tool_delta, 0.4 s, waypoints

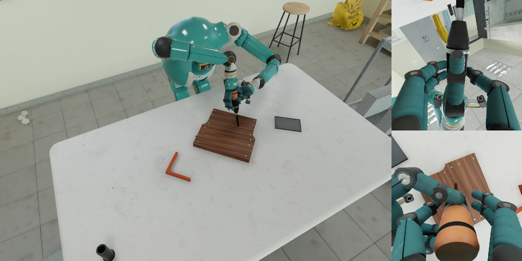R 191 860 890, 19 90 -38, -67 -17 -73, 56, tips 0 -37 145, 12 36 147, -12 36 146. L 188 831 904, -67 -16 -73, 72 -39 -57, 29, tips 0 23 145, 12 -23 146, -12 -23 147. Base. Camera 1065, -1 77 64, 100 1 0

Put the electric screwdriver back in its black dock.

R501500376500500500501t500500500i500500500m500501500 L499500500500500500486t500470486i500524490m500526489 B500500500
